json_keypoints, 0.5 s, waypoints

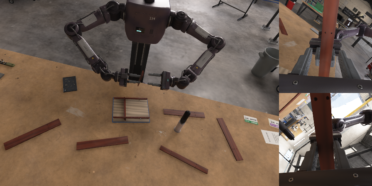R 455 -12 235, 0 100 0, -87 0 50, 28. L 484 54 278, 0 -100 0, -87 0 50, 48. Base. Camera 1231 -79 1038, -63 7 -77, -4 99 12
{"right": {"points": [455.0, -132.1, 235.4, 476.0, -12.1, 223.3, 434.5, -12.0, 247.1]}, "left": {"points": [484.2, 174.3, 277.6, 454.6, 54.4, 295.1, 513.8, 54.3, 260.7]}, "base": [0.0, 0.0, 0.000]}

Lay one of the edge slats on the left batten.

{"right": {"points": [455.0, -132.2, 235.6, 473.4, -12.2, 224.9, 437.0, -12.1, 245.8]}, "left": {"points": [479.8, 129.7, 280.3, 451.0, 9.5, 298.1, 510.4, 9.8, 264.2]}, "base": [0.0, 0.2, 0.000]}
